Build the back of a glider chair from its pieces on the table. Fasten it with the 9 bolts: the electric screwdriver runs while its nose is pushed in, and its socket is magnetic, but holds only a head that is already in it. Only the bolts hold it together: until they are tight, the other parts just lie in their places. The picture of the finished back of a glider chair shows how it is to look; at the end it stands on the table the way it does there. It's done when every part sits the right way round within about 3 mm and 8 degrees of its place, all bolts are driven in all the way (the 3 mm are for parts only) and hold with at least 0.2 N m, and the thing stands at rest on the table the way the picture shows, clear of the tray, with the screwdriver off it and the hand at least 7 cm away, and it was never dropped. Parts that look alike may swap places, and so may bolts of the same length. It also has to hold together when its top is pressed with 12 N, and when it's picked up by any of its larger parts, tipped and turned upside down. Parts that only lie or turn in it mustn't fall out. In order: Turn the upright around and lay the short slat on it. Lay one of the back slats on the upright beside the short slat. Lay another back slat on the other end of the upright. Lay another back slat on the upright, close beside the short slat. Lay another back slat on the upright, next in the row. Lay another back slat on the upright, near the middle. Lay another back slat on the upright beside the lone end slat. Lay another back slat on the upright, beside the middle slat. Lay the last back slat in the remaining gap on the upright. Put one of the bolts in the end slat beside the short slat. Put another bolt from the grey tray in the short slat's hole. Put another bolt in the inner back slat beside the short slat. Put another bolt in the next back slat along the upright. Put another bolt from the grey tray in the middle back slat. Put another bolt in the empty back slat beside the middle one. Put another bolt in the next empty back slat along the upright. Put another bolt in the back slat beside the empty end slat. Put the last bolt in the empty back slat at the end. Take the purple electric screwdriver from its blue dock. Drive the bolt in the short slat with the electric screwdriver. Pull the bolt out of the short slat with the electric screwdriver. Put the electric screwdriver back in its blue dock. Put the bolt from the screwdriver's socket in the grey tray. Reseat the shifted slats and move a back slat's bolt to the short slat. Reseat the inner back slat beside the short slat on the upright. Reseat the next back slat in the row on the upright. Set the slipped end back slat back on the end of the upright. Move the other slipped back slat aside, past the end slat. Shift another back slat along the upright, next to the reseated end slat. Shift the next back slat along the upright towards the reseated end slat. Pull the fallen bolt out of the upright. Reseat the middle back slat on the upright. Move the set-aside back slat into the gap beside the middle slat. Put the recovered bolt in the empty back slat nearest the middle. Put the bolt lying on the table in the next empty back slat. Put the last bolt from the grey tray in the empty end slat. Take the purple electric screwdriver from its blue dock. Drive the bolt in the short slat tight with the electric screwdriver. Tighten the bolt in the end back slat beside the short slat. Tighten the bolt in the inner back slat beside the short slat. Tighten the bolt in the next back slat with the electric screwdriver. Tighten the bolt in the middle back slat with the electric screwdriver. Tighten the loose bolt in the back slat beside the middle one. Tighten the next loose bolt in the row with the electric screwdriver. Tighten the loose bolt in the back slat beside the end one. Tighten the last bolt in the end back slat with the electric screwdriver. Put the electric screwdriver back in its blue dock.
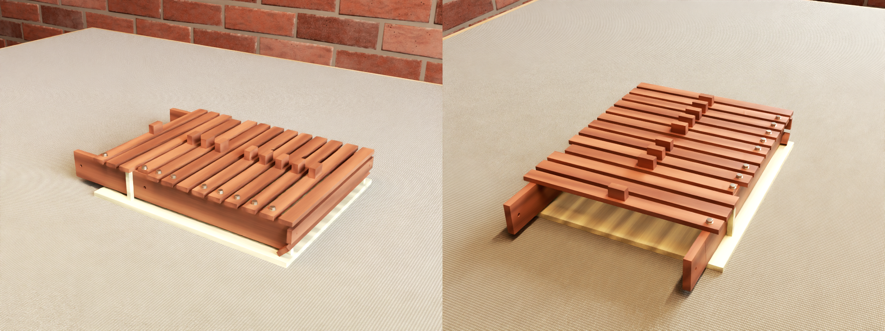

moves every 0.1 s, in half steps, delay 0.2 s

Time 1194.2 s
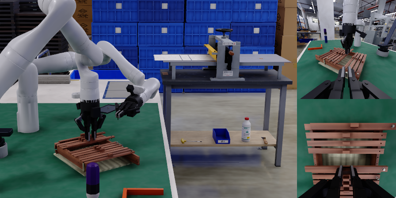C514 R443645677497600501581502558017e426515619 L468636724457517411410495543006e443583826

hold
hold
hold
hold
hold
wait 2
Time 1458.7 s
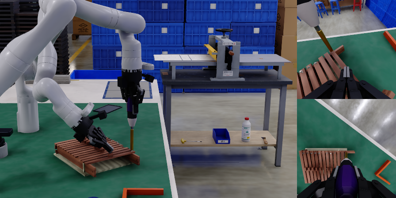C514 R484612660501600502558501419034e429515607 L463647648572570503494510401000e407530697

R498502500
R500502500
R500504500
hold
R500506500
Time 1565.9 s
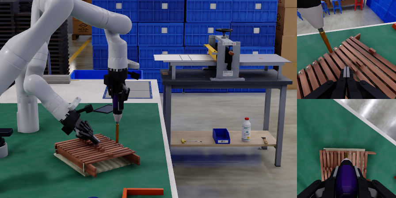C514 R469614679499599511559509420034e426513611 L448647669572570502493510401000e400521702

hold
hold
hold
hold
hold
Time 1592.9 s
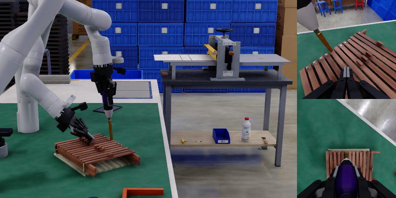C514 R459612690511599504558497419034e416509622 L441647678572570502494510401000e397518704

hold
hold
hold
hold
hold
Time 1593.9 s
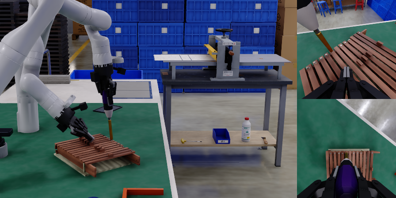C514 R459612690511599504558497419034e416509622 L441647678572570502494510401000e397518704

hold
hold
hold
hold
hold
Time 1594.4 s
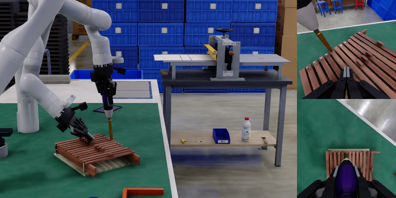C514 R459612690511599504558497419034e416509622 L441647678572570502494510401000e397518704

hold
hold
hold
hold
hold
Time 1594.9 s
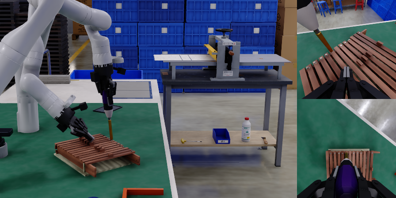C514 R459612690511599504558497419034e416509622 L441647678572570502494510401000e397518704

hold
hold
hold
hold
hold
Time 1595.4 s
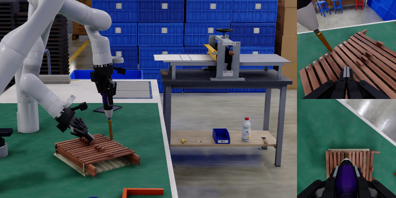C514 R459612690511599504558497419034e416509622 L441647678572570502494510401000e397518704

hold
hold
hold
hold
hold
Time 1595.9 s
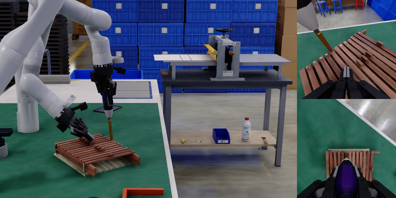C514 R459612690511599504558497419034e416509622 L441647678572570502494510401000e397518704

hold
hold
hold
hold
hold
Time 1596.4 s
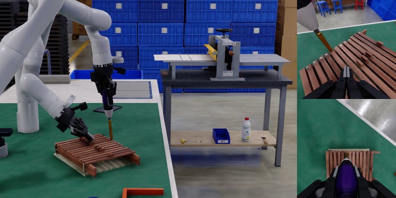C514 R459612690511599504558497419034e416509622 L441647678572570502494510401000e397518704

hold
hold
hold
hold
hold
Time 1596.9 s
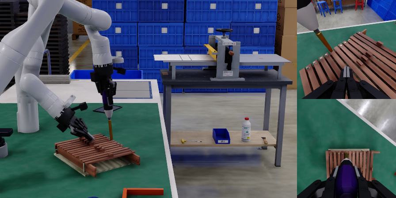C514 R459612690511599504558497419034e416509622 L441647678572570502494510401000e397518704

hold
hold
hold
hold
hold
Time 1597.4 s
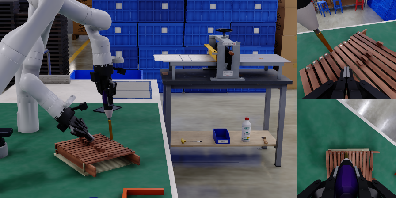C514 R459612690511599504558497419034e416509622 L441647678572570502494510401000e397518704

hold
hold
hold
hold
hold
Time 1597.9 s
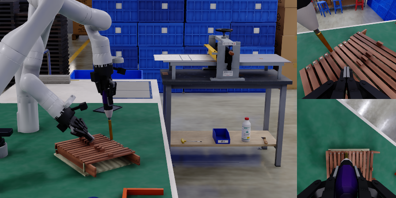C514 R459612690511599504558497419034e416509622 L441647678572570502494510401000e397518704

hold
hold
hold
R500506500
hold
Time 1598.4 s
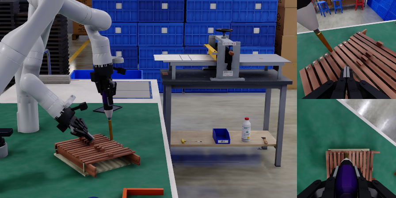C514 R459612690511599504558497419034e416509622 L441647678572570502494510401000e397518704

R500508500
hold
R500508500
R502508500
R502510500
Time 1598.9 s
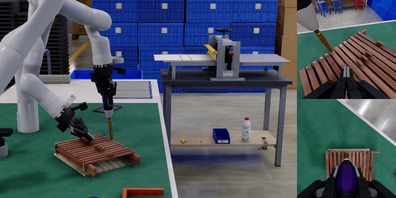C514 R459613690511599504558497419034e416509622 L441647678572570502494510401000e397518704

R500508500
R500508500
hold
R502508500
hold
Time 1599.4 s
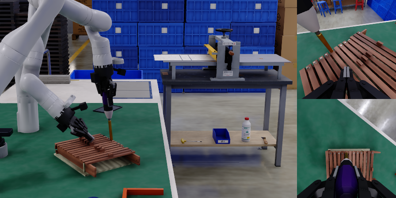C514 R459613690511599504559497419034e417509623 L441647678572570502494510401000e397518704

hold
hold
hold
hold
hold
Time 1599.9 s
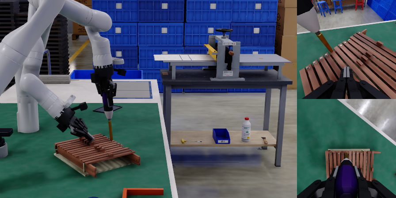C514 R459614690511599504558497419034e417509623 L441647678572570502494510401000e397518704

hold
hold
hold
hold
hold
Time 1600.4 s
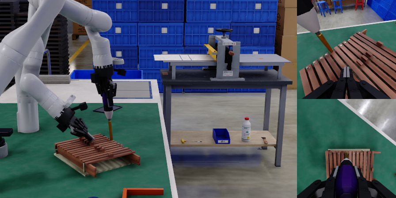C514 R459614690511599504559497419034e417509623 L441647678572570502494510401000e397518704

hold
hold
hold
hold
hold
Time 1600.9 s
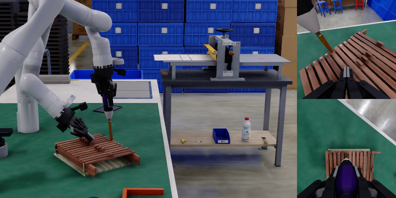C514 R459614690511599504559497419034e417509623 L441647678572570502494510401000e397518704

hold
hold
hold
hold
hold
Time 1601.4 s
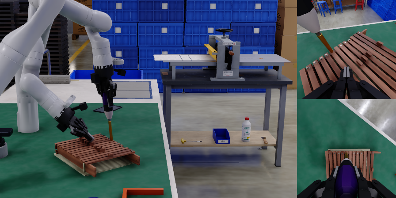C514 R459614690511599504559497419034e417509623 L441647678572570502494510401000e397518704

hold
hold
hold
hold
hold
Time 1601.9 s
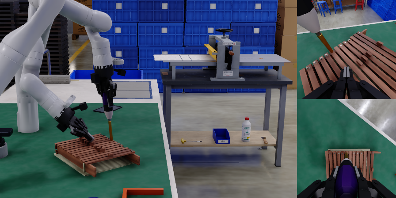C514 R459614690511599504558497419034e417509623 L441647678572570502494510401000e397518704

hold
hold
hold
hold
hold
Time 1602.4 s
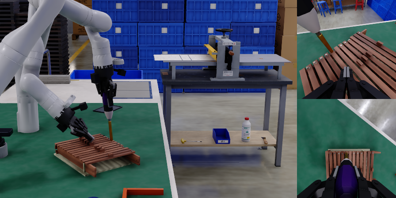C514 R459614690511599504558497419034e417509623 L441647678572570502494510401000e397518704

hold
hold
hold
hold
hold
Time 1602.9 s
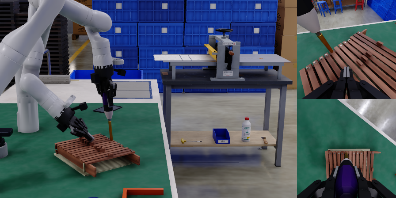C514 R459614690511599504558497419034e417509623 L441647678572570502494510401000e397518704

hold
hold
hold
hold
hold
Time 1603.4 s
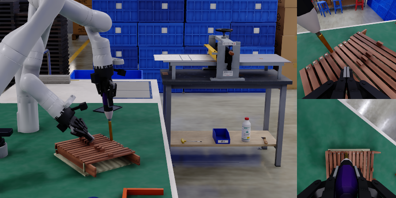C514 R459614690511599504558497419034e417509623 L441647678572570502494510401000e397518704

hold
hold
hold
hold
hold
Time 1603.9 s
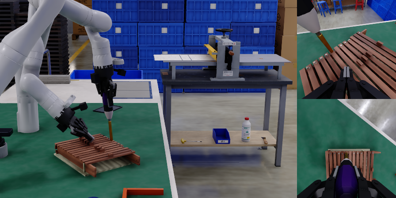C514 R459614690511599504558497419034e417509623 L441647678572570502494510401000e397518704

hold
hold
hold
hold
hold
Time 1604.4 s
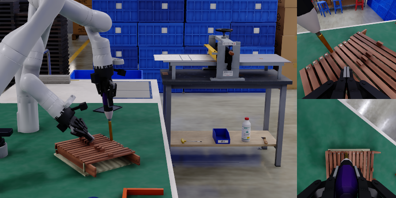C514 R459614690511599504558497419034e417509623 L441647678572570502494510401000e397518704

hold
hold
hold
hold
hold
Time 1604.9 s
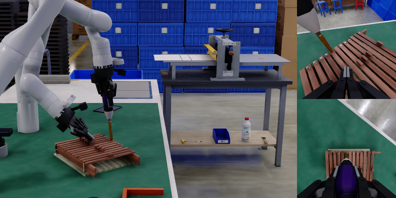C514 R459614690511599504558497419034e417509623 L441647678572570502494510401000e397518704

hold
hold
hold
hold
hold
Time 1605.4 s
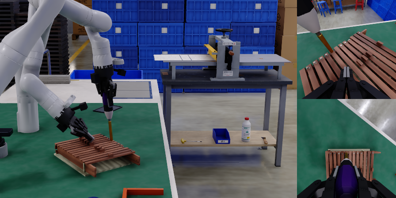C514 R459614690511599504558497419034e417509623 L441647678572570502494510401000e397518704

hold
hold
hold
hold
L500508502
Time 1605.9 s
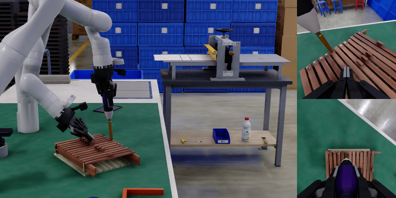C514 R459614690511599504558497419034e417509623 L441647678572570502494510401000e397518704

R504504501500500502500 L500504500
R506504501501500504500 L500502500
R506506501501500504500
R504508499
R506508499501500504500
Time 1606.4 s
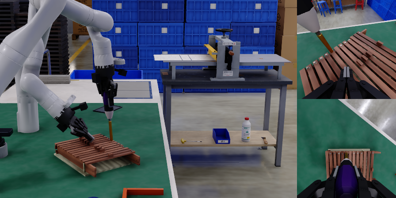C514 R459614690509600504559498419034e418510623 L441647678571570503494510401000e397518704

R508506501501500504500
R508508501499500504500
R504508501498500502500e516512502
R502508502500500502500
R504508499500500502500
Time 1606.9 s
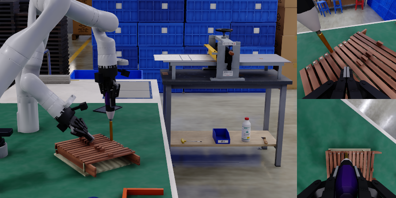C514 R461614690505600503559500419034e421512623 L441647678571570503494510401000e397518704

R506508501501500504500
R506508501
hold
R500508500
hold
